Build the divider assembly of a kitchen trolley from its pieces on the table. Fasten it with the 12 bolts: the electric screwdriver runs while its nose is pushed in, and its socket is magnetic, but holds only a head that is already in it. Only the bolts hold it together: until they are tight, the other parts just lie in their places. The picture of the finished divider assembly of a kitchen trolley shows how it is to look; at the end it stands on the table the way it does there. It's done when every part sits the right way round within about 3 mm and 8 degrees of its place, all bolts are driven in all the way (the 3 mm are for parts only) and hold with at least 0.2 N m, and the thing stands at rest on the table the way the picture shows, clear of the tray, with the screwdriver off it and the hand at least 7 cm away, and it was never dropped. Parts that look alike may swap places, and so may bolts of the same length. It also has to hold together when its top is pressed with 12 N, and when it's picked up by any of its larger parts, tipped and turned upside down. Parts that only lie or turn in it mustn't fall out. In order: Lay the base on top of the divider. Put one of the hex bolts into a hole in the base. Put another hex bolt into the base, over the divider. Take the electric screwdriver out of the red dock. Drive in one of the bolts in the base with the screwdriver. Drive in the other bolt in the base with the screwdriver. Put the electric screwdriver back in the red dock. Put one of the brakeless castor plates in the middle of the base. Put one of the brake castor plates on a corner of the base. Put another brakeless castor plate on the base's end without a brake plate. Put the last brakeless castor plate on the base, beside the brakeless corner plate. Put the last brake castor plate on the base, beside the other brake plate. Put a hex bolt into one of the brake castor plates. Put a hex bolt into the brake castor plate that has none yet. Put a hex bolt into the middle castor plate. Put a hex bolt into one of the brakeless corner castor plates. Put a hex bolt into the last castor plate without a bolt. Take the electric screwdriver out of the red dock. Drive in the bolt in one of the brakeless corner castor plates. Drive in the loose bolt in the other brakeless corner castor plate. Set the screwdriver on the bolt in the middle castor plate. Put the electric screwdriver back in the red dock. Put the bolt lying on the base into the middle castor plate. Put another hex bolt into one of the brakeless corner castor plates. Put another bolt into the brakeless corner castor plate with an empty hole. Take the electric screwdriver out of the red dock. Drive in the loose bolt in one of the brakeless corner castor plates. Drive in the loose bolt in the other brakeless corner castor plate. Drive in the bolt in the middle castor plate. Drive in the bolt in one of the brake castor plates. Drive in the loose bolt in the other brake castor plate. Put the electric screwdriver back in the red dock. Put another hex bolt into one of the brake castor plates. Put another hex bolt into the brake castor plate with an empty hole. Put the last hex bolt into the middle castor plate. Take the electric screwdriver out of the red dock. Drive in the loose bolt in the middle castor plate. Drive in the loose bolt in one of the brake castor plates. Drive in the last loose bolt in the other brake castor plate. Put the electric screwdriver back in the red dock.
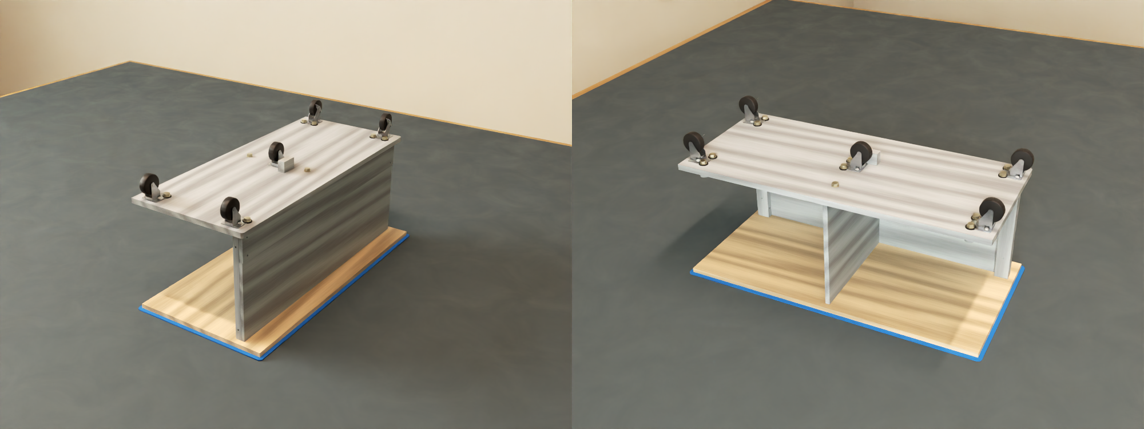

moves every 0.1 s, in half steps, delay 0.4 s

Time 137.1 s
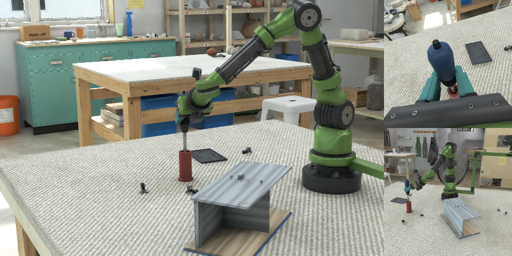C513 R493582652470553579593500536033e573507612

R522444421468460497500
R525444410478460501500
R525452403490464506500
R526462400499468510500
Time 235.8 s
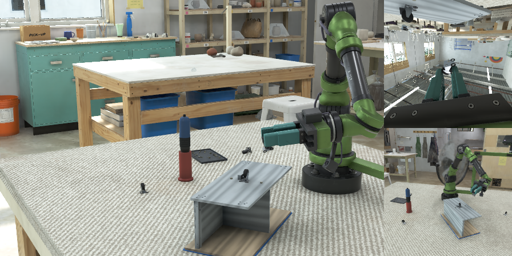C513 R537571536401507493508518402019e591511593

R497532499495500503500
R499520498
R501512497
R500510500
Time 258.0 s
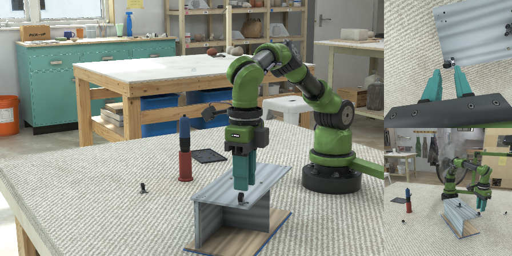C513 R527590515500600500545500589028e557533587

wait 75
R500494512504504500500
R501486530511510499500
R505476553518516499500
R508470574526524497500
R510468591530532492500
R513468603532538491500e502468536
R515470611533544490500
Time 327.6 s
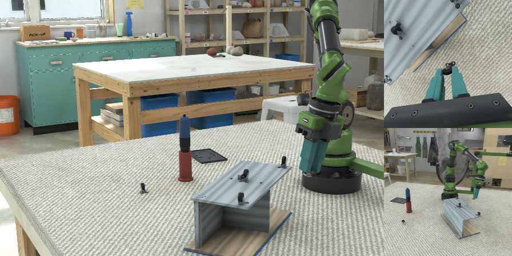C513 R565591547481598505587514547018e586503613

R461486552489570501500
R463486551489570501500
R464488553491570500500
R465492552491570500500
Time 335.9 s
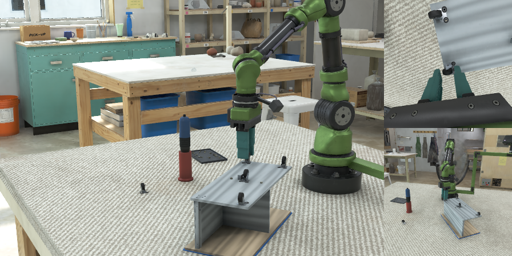C513 R535596592500600500456500410027e592500628

R500480500
R500492500
hold
hold
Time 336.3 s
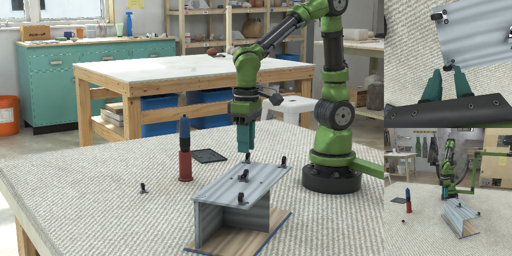C513 R535591592500600500456500410027e594500629

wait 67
R500498500
R497490502498496501500
R490480506498490504500
R475472517497482506500
R459470526497474506500
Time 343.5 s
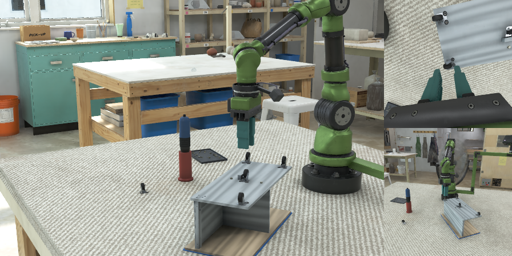C513 R535590592500600500456500410027e595499629

R439482535496468505500
R424502544498466504500
R416516546499466503500
R413524545499468503500
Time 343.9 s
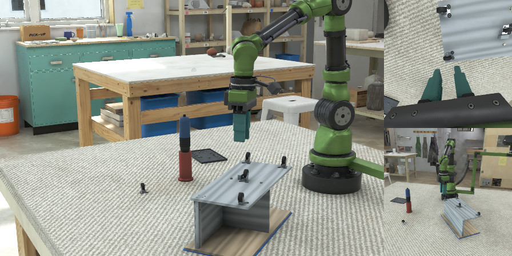C513 R531585595497600497466496406027e597499630

R412530543501472502500
R413532541502474503500e420524504
R413532538502474503500
R414534535501474502500
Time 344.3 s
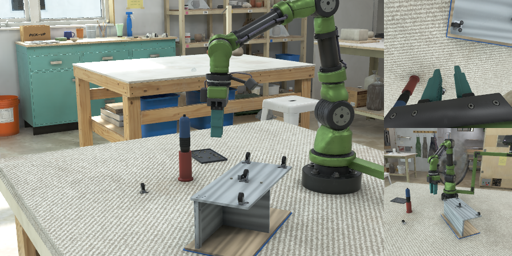C513 R514586604495600494491494401027e588500629

R416540530503474501500
R417546529504476500500
R422554524504478500500
R427560521504480500500
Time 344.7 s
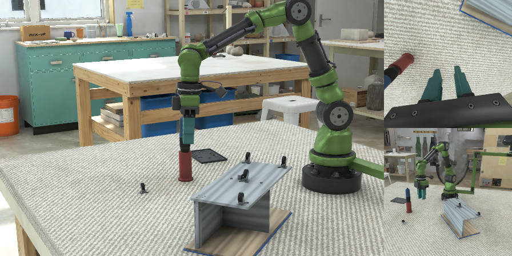C513 R494593613495600494511495401027e570505630

R436562518503484498500
R446562515503486498500
R456554511504488500500
R466546508504492500500
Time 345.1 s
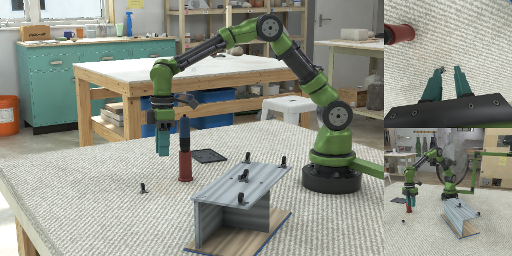C513 R477604620498600496529497404027e552516631

R476536502502494499500
R483526503
R489514501500498500500
hold
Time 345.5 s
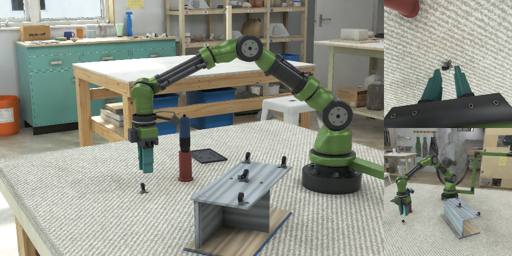C513 R466616623500600499538500408027e539530631

R500500500
hold
hold
hold
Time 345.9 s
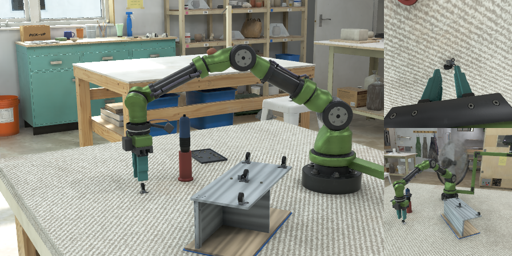C513 R462621624501600500541499409027e535536631

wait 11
R500502500
R497512499
R496520498
R498522497
R499520498
R500516500
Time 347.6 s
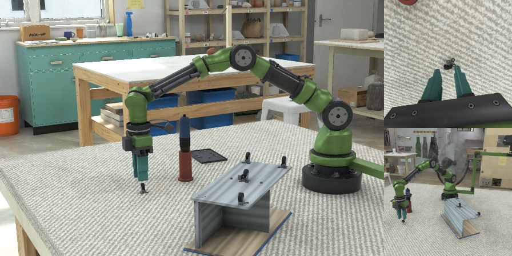C513 R462621624500600500541500409027e535536631

R500510500
R500508500
hold
R500502500
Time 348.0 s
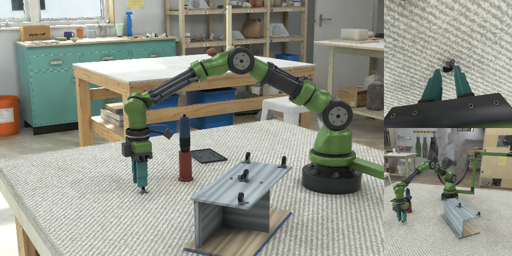C513 R462626623501600500541500409027e533539631

R500500500500500500486
hold
R500500500
hold
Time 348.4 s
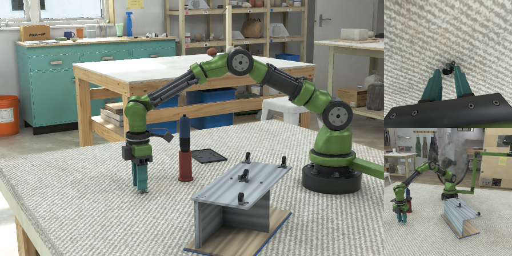C513 R462627623500600500541500409027e533539631

hold
hold
R500500500500500500494
hold
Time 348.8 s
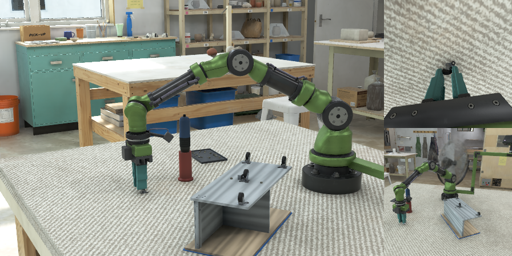C513 R462627623500600500541500409019e533539631

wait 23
R500496500
R500490500
R500484500
R501476497501498502500
R506466490506490503500
R512456481509480504500
R517442469510470506500
R520432459513462506500
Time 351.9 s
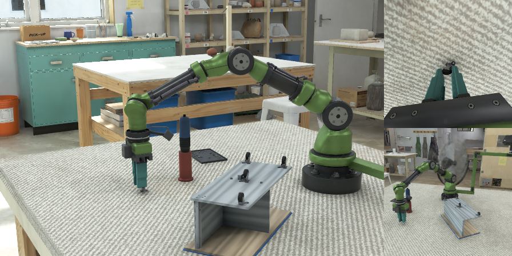C513 R462626623500600500541500409019e533539631

R527428446514454508500
R531432436513450506500
R533442426511448503500
R537454419510448501500
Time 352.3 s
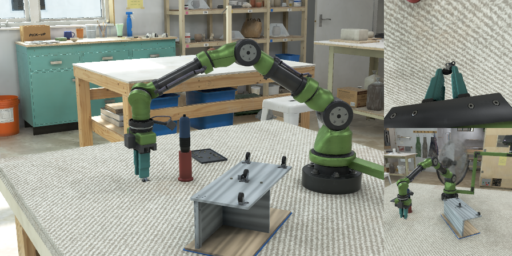C513 R464616619496600505553506416019e538531628

R538462414508448502500
R538466409507448500500
R536470410505448497500
R536472410503448498500
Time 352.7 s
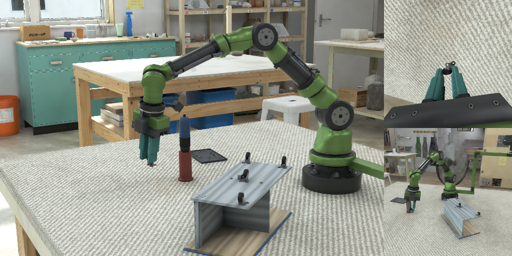C513 R471601605488599512580517442019e548521622

R538474409502448496500
R540474408502450496500
R540474408502450496500
R541474407501448495500
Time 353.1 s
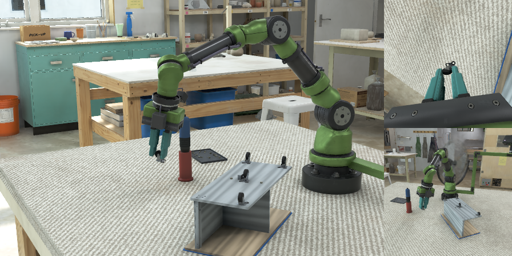C513 R479593586483598511596519479019e554517616

R542478409501448495500
R542482409500446493500
R543490406502444492500
R542502409503442489500
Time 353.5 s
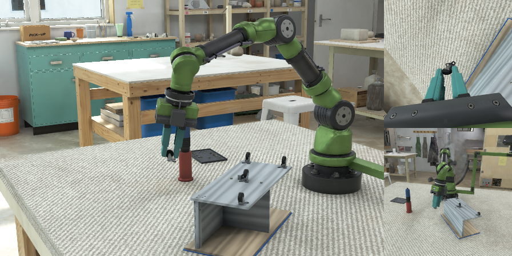C513 R487587565482598507597517518019e556517611

R539514420502444487500
R533524433502450487500
R523532448502458487500
R516532463503468489500
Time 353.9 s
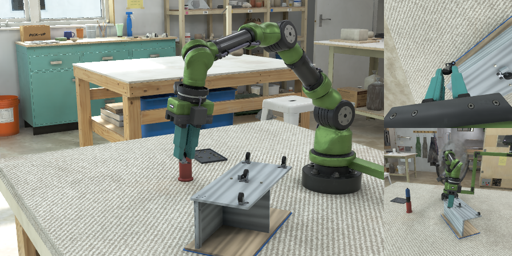C513 R497583545486599501582511557019e556521603

R509526476502478492500
R505520485501486495500
hold
R502502499
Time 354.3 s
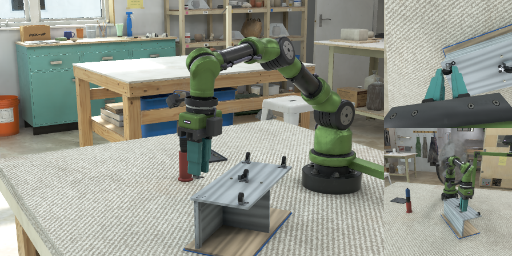C513 R504588529496600499555503584019e553532592

hold
hold
hold
hold
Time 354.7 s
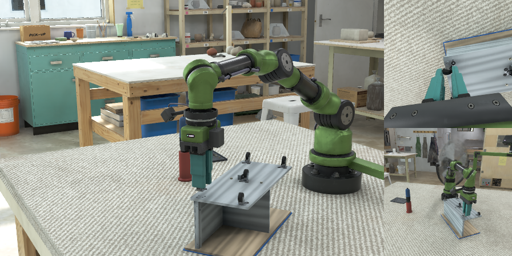C513 R505592526500600501545500590019e551537588

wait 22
R500504500
R500510500500498500500
R500514500
R500514500
R500510500
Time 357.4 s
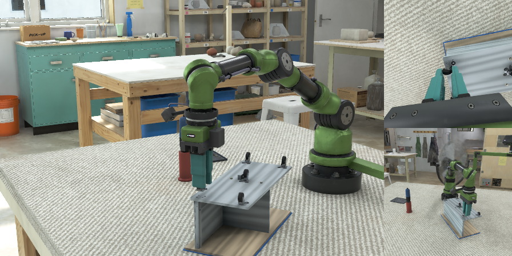C513 R505592526500600500545500589019e552537588

R500506500
R500504500
R499504498
hold
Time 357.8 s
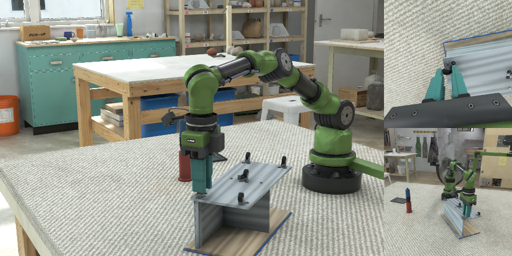C513 R505595526500600500544500590019e551537588

R503502501
hold
R501502502
hold
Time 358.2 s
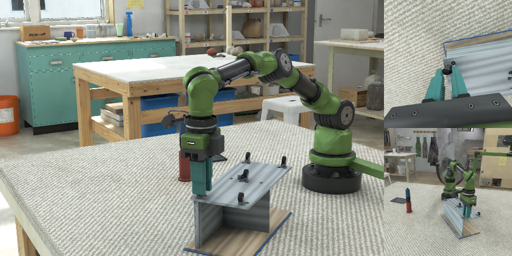C513 R505596526500600501544500590019e551537588

R498502501
hold
hold
R500502500
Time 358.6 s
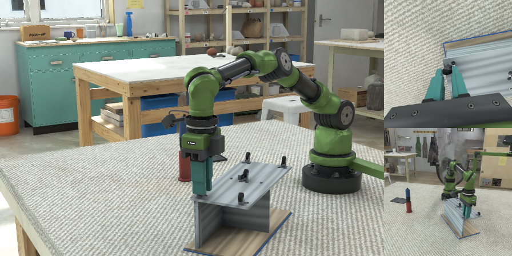C513 R505596526500600500544500590019e551537589

hold
R500502500
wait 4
R500502500500500500514
R500502500500500500509
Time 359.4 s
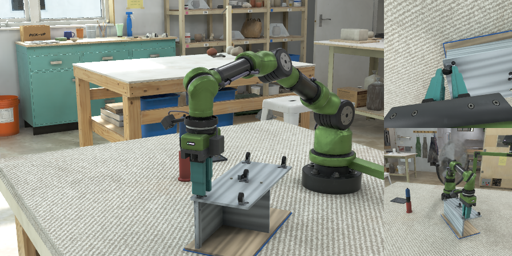C513 R505596526500600500544500590019e551537589

hold
hold
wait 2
R500498500
R500494500
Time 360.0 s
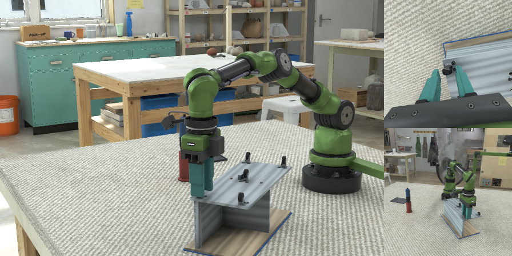C513 R505597526500600500544500590032e551537589

R500488500
R500484500
R500480500
R500476500
R502474499
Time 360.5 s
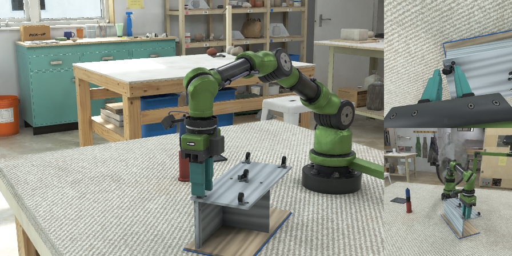C513 R505596526500600500544500590028e551537589

R502484499
hold
hold
hold
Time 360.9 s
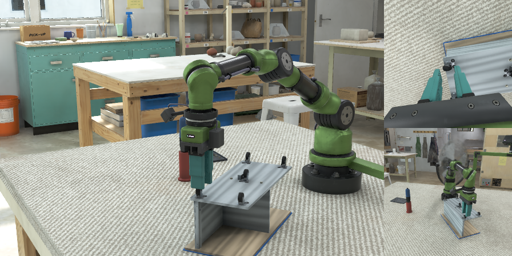C513 R505592526500600500544500590028e552537588

hold
hold
hold
hold
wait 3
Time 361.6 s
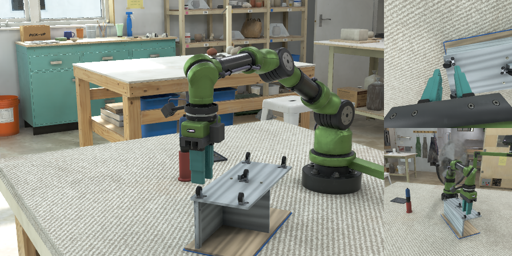C513 R505590526500600500544500590028e552537588

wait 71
R500492507501502502500
R503480517506504506500
R506466535509506511500
R510458554511510515500e524440542
R509456573515514519500
R511464588518516524500
R509482601518516524500
R506500607519518521500
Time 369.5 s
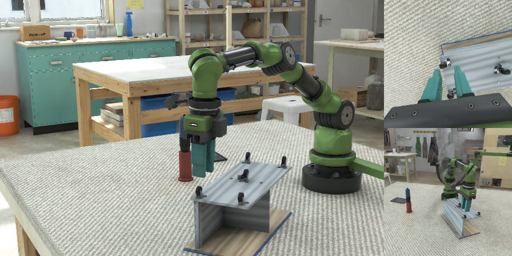C513 R506586530495600504547499588028e554531591

R503516606518518520500
R501528606517518518500
R503534602517518513500
R504538599516518512500
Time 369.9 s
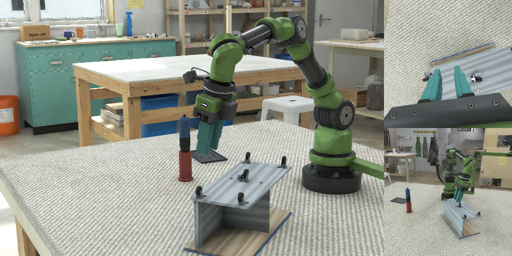C513 R508578549480596518557497582028e564516603

R504538599517518509500
R506538600518520508500
R506534600518522508500
R510532602519524505500
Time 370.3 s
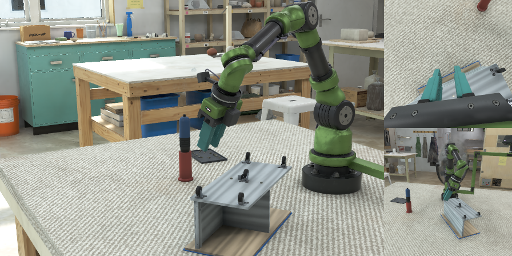C513 R509584572471590533568495573028e571508611

R513526603521524504500
R513522603521524504500
R513520603520526502500
R514520605520524502500
